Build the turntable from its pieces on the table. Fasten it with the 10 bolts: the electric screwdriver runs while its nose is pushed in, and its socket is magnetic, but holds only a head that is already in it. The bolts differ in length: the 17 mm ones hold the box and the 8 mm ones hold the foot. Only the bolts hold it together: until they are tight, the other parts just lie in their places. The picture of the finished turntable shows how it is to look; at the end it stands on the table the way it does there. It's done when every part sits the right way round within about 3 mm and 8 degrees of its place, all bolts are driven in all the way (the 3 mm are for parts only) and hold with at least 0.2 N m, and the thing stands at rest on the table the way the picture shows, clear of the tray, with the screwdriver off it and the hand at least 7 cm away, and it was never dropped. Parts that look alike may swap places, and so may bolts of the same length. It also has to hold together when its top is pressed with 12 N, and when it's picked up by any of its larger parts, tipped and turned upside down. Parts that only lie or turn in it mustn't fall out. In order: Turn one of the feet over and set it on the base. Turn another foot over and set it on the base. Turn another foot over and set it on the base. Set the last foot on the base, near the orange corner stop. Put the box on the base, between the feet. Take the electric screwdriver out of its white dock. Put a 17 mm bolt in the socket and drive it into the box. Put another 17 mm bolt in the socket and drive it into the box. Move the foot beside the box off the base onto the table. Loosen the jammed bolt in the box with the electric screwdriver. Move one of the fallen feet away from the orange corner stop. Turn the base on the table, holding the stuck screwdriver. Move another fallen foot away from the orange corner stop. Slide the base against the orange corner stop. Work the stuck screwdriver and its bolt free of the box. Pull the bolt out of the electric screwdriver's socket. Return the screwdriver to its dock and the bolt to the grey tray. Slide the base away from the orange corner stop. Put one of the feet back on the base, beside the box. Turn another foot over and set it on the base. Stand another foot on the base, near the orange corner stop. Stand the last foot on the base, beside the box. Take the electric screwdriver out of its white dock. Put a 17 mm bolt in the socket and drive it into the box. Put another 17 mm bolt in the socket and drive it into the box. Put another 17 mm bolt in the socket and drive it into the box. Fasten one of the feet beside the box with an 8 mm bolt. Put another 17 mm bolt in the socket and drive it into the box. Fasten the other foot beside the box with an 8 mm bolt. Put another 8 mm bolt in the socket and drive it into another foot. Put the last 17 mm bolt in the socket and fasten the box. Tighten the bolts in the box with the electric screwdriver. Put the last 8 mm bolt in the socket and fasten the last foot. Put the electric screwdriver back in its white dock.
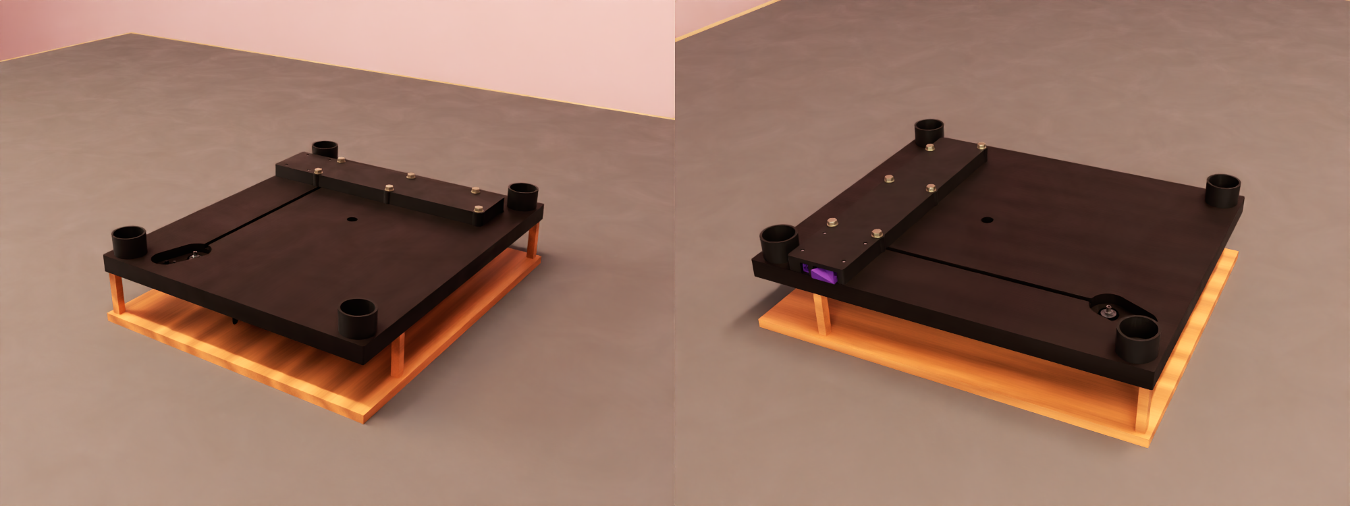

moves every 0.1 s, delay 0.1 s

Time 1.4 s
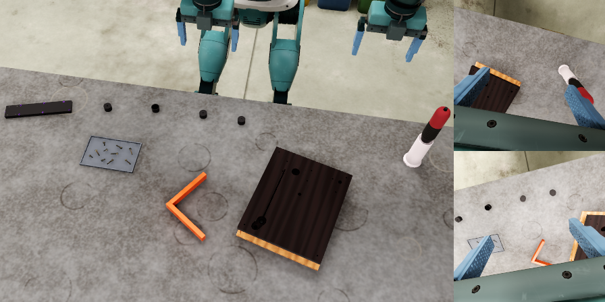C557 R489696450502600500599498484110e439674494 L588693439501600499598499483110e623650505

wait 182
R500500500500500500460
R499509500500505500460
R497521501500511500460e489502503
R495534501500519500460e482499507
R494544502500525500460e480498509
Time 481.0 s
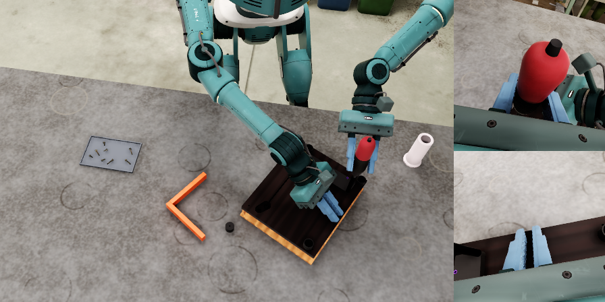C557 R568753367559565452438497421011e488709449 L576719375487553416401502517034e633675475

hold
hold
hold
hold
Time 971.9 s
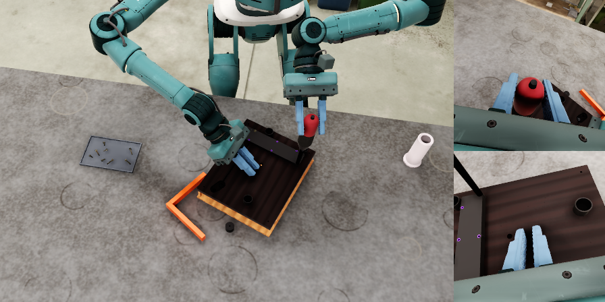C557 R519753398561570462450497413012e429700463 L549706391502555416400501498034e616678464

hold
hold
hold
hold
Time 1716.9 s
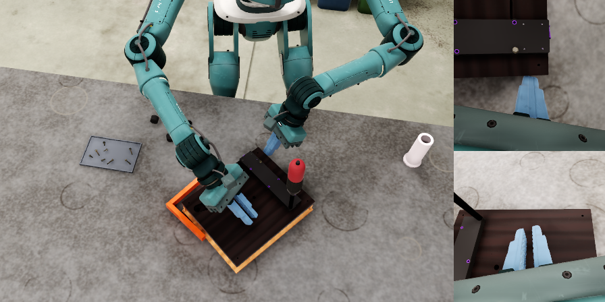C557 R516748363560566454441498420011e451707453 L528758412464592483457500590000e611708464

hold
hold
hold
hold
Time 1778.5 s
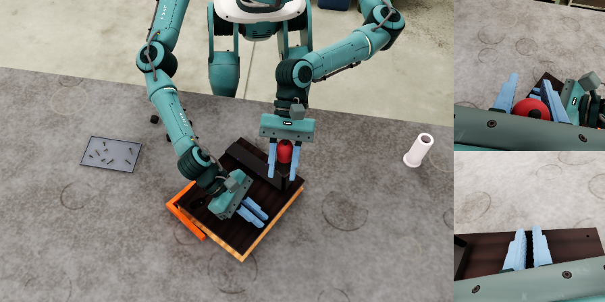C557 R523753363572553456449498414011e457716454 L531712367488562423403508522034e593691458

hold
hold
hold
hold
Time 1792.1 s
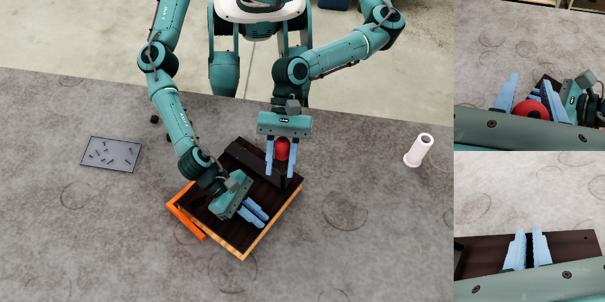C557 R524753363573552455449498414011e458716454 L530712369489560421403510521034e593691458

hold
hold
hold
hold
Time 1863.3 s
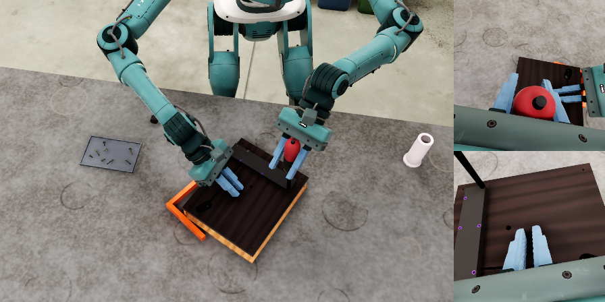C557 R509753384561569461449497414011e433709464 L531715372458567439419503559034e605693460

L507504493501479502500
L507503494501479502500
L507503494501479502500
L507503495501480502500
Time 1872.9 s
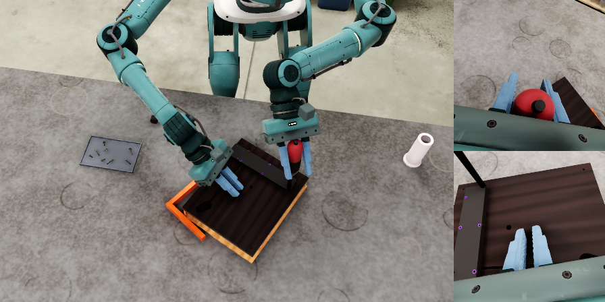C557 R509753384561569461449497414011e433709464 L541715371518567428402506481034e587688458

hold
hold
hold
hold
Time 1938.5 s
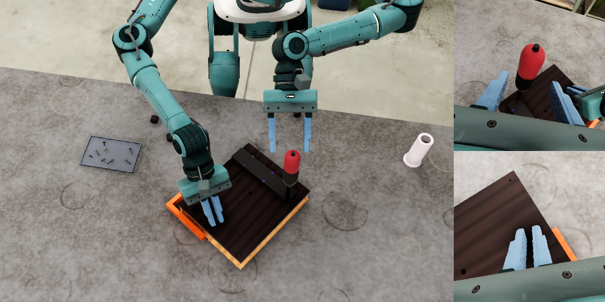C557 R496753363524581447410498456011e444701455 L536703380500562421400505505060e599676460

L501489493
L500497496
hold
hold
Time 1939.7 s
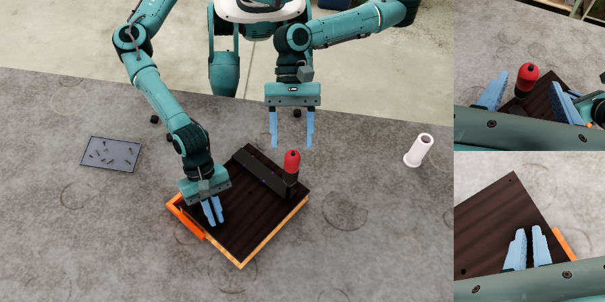C557 R496753363524581447410498456011e444701455 L536699378500561421400505505060e599675460

hold
hold
hold
hold
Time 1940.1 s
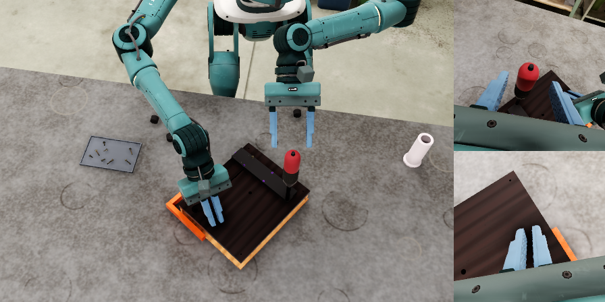C557 R496753363524581447410498456011e444701455 L536699378500561421400505505060e599675460

hold
hold
hold
hold
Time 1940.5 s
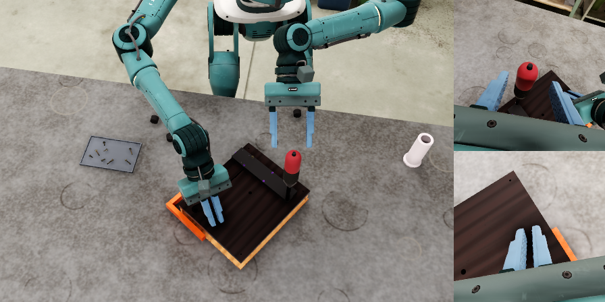C557 R496753363524581447410498456011e444701455 L536699378500561421400505505060e599675460

hold
hold
hold
hold
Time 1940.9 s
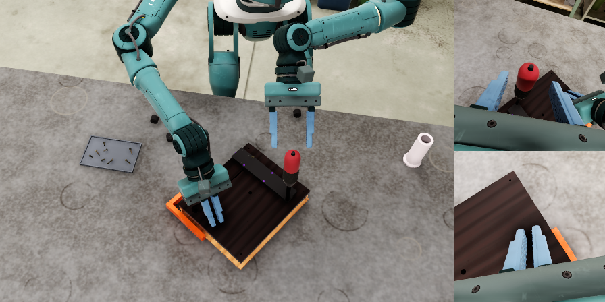C557 R496753363524581447410498456011e444701455 L536699378500561421400505505060e599675460

hold
hold
hold
hold
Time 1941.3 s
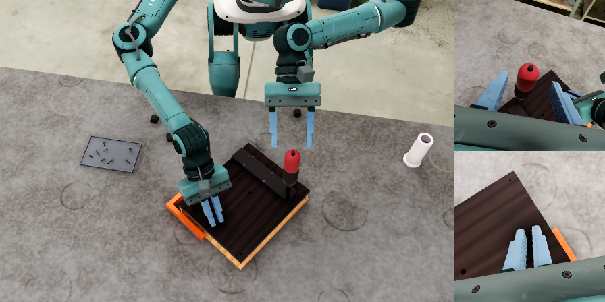C557 R496753363524581447410498456011e444701455 L536699378500561421400505505060e599675460

hold
hold
hold
hold
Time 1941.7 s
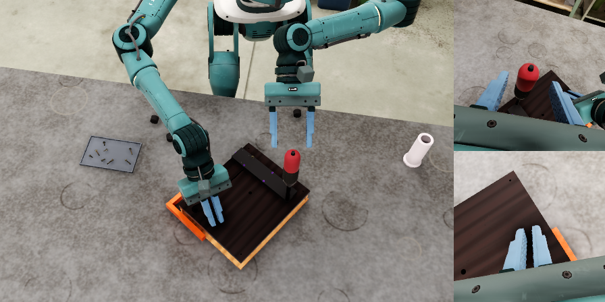C557 R496753363524581447410498456011e444701455 L536699378500561421400505505060e599675460

hold
hold
hold
hold
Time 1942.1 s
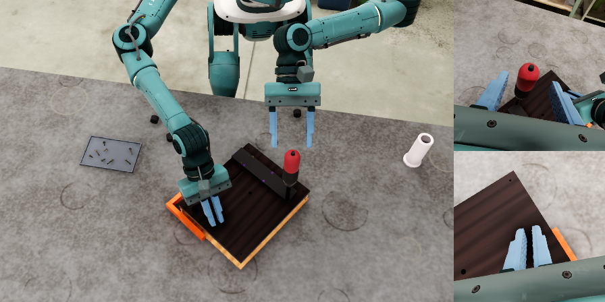C557 R496753363524581447410498456011e444701455 L536699378500561421400505505060e599675460

hold
hold
hold
hold
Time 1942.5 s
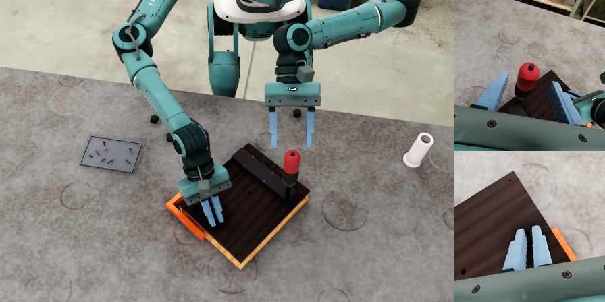C557 R496753363524581447410498456011e444701455 L536699378500561421400505505060e599675460

hold
hold
hold
hold
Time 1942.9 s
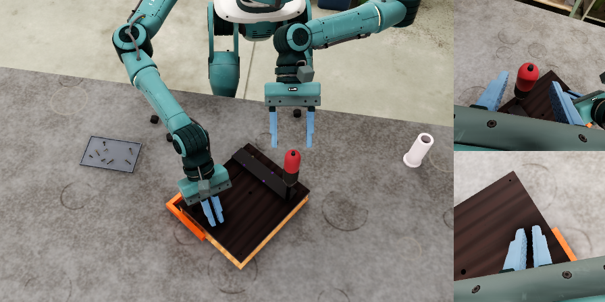C557 R496753363524581447410498456011e444701455 L536699378500561421400505505060e599675460

hold
hold
hold
hold
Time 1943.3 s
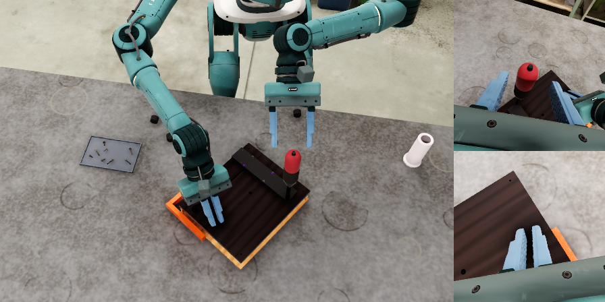C557 R497753363524581447410498456011e444701455 L536699378500561421400505505060e599675460

hold
hold
hold
hold
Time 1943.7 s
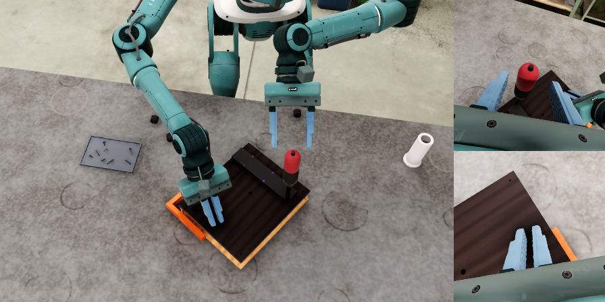C557 R497753363524581447410498456011e444701455 L536699378500561421400505505060e599675460

hold
hold
hold
hold
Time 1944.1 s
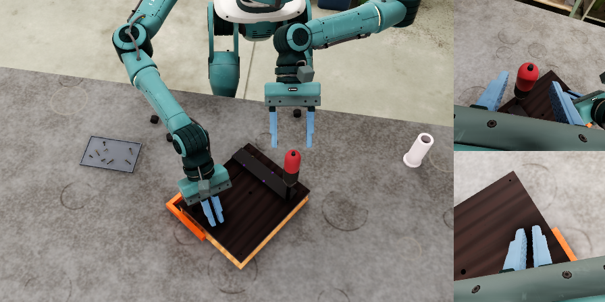C557 R497753363524581447410498456011e444701455 L536699378500561421400505505060e599675460

L500507492
L501514484
L501520479500500499500
L501521477
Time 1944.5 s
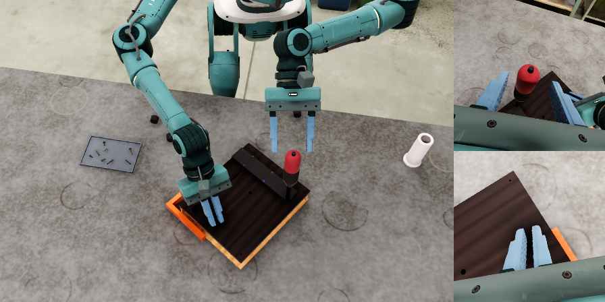C557 R497753363524581447410498456011e444701455 L536701375500562421400505504060e597676460

L501518480
L500514484
L500509490
hold
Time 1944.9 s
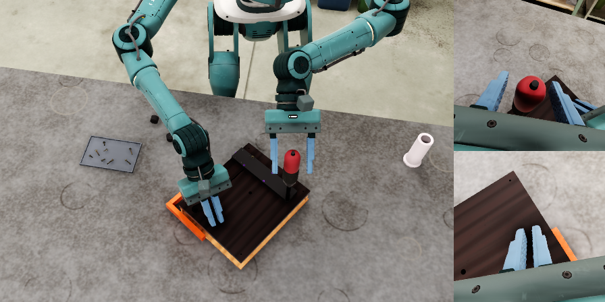C557 R497753363524581447410498456011e444701455 L537709367500561421400506504060e592681459

L500502498
L500502498501500500460
L500502498501500500460
L499502498500500500460
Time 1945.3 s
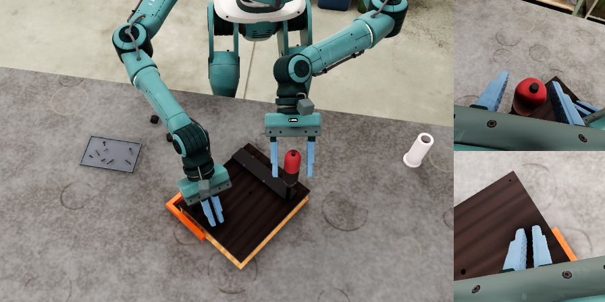C557 R497753363524581447410498456011e444701455 L537709367500562421400506504056e592681459

L500502498500500500460
L500502498500500500468
hold
hold
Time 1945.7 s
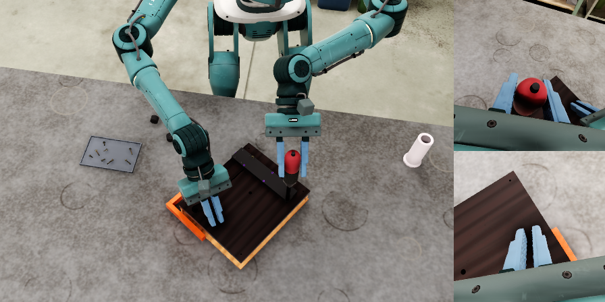C557 R497753363524581447410498456011e444701455 L537709367500561421400506504034e592681459

hold
hold
hold
hold
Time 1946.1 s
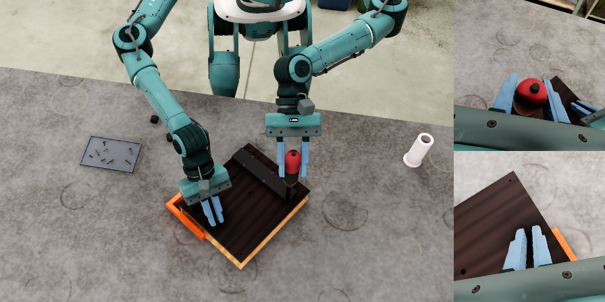C557 R497753363524581447410498456011e444701455 L537709367500562421400506504034e592681459

hold
L499502498500500500500
hold
L500502498
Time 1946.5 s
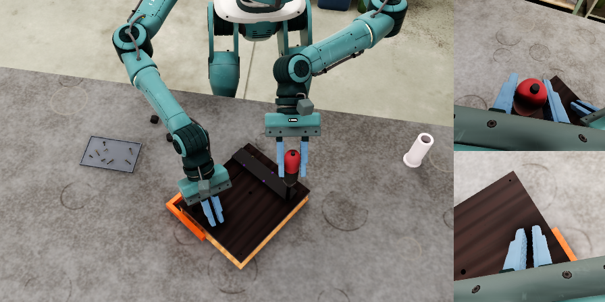C557 R497753363524581447410498456011e444701455 L537709367500562421400507505034e592681459

hold
hold
hold
hold
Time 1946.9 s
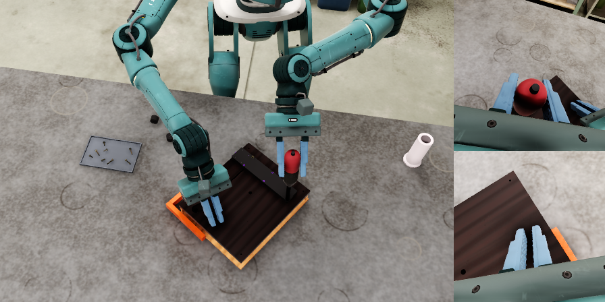C557 R496753363524581447410498456011e444701455 L537709367501562421400506504034e592681459

hold
hold
hold
hold
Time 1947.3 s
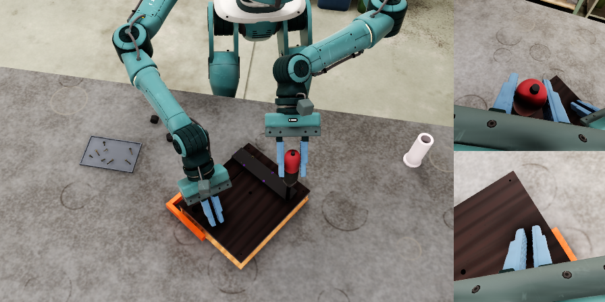C557 R496753363524581447410498456011e444701455 L537709367501562421400506504033e592681459

hold
hold
hold
hold
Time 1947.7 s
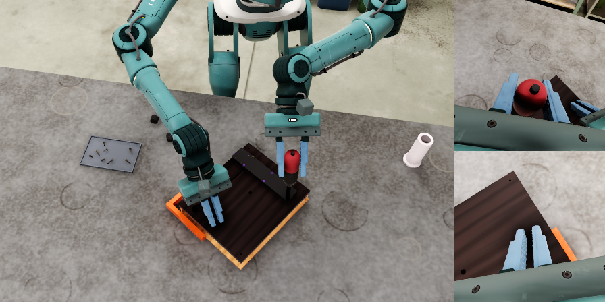C557 R496753363524581447410498456011e444701455 L537709367501562421400506504034e592681459

hold
hold
hold
L500501498
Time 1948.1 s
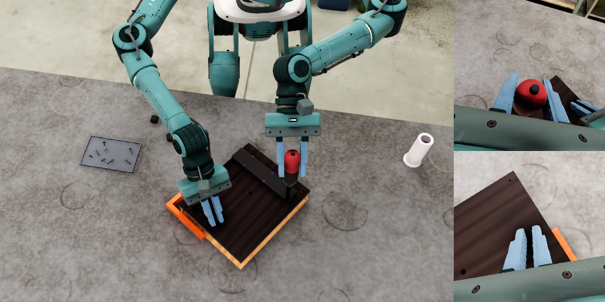C557 R496753363524581447410498456011e444701455 L537709367501562422400506504034e592681459

hold
hold
hold
R499518500 L501502498500500501500
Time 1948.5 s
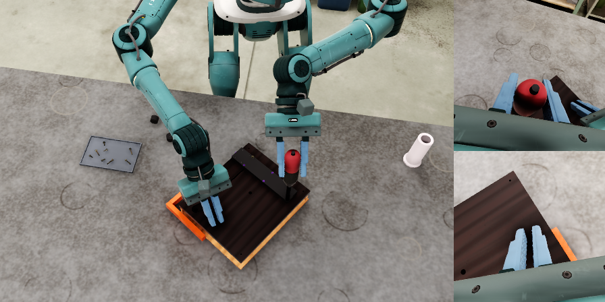C557 R496753363524581447410498456011e444701455 L537709367501562421400506504034e592681459

R499519500 L503501499
R499521500 L505500499499500502500
R498523500 L505500499
hold
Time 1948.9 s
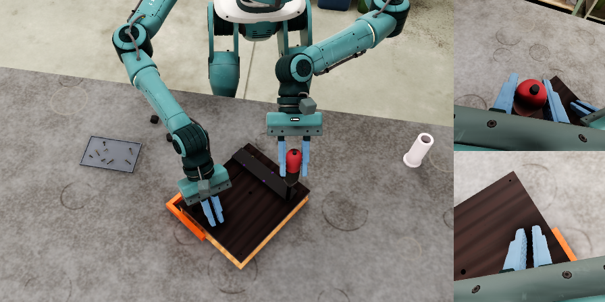C557 R496753363525581446410498456011e444702455 L538709367499561421400504504034e594681459

hold
hold
hold
hold
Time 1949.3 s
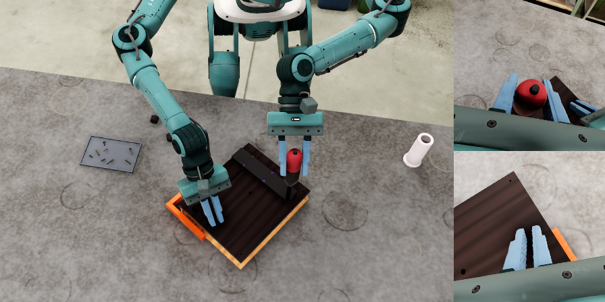C557 R496753363525581446410498456011e444702455 L538709367499561421400504504034e594681459

hold
hold
hold
hold
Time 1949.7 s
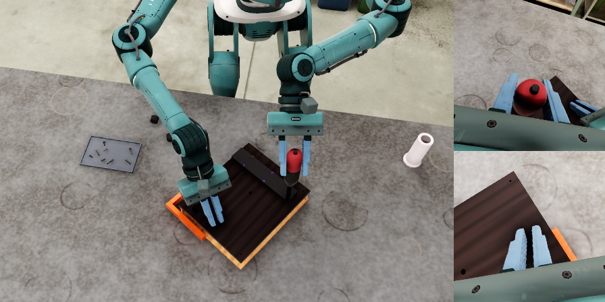C557 R496753363525581446410498456011e444702455 L538709367499561421400504504034e594681459

hold
hold
hold
hold
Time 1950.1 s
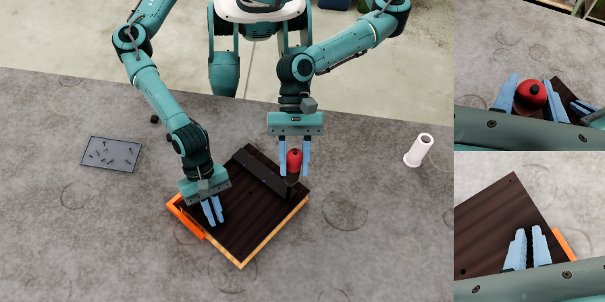C557 R496753363525581446410498456011e444702455 L538709367499561421400504505034e594681459

hold
hold
hold
hold
